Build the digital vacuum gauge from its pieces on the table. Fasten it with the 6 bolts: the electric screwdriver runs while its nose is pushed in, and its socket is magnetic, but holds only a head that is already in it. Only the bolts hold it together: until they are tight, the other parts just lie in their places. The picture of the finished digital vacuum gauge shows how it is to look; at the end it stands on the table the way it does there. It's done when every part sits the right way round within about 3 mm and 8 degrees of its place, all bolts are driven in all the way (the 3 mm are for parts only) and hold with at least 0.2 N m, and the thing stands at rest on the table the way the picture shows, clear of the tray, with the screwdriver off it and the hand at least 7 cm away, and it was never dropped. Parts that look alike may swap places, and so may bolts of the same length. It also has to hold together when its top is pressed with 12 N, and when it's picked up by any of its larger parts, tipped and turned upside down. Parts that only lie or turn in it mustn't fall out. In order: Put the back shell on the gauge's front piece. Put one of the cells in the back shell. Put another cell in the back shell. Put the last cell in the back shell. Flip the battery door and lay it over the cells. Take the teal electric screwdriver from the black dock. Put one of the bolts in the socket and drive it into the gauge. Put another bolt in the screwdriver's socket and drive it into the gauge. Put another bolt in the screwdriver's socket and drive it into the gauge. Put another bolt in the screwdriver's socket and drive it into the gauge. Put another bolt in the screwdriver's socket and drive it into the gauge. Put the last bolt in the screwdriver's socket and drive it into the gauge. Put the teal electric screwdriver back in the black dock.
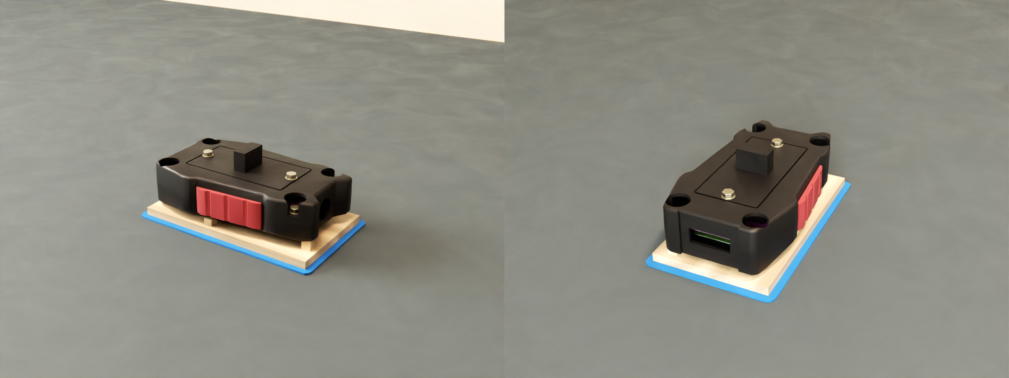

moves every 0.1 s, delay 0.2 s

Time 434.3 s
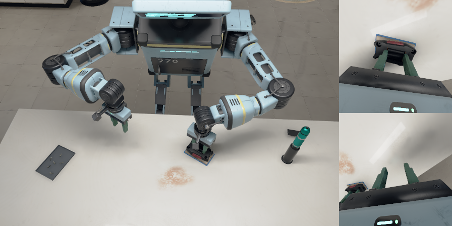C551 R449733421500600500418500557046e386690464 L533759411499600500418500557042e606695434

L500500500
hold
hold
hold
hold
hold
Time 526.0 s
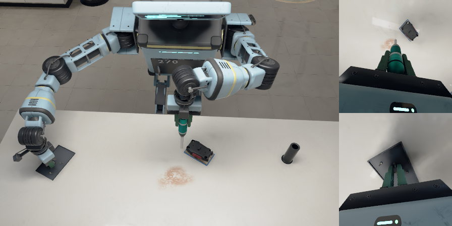C551 R372767396500600500426500567011e381699471 L513700400500600499600500495032e581664430

R500500500500500500497
hold
hold
hold
hold
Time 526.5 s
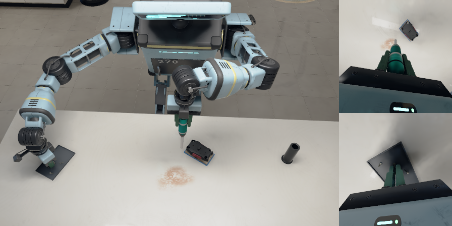C551 R372767396500600500426500567005e381699471 L513700400500600499600500495032e581664430

R498500498
R496500496
R497501496
R499502498
hold
hold
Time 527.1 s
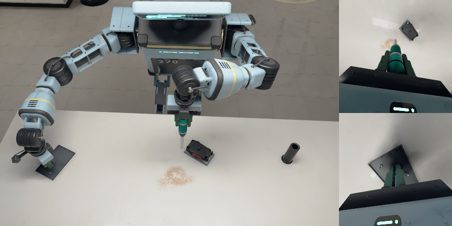C551 R371767395500600500426500568005e382699470 L513700400500600499600500495032e581664430

R500502500500500500495
hold
hold
hold
hold
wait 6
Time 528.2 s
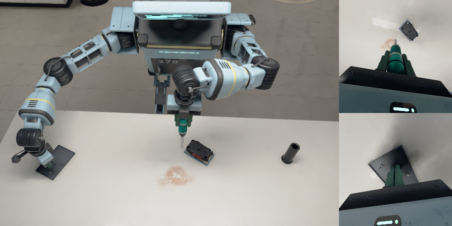C551 R371767395500600500426500568002e382699469 L513700400500600499600500495032e581664430

R500500500
R500496500
R504488500500497498500
R510480500499493496500
R518474500499488492500
R525471502498484489500
R534475503497480486500
R542482503495478485500e495496506
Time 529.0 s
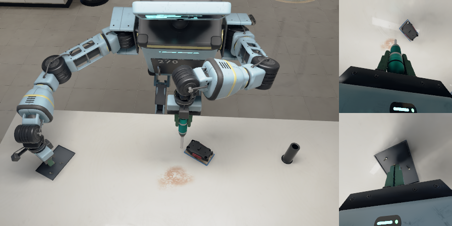C551 R375760395506600499420505560002e381696471 L513700400500600499600500495032e581664430

R548490503494477484500
R552495503492476483500
R555499503491476483500
R555499503489477483500
R556498504487477483500
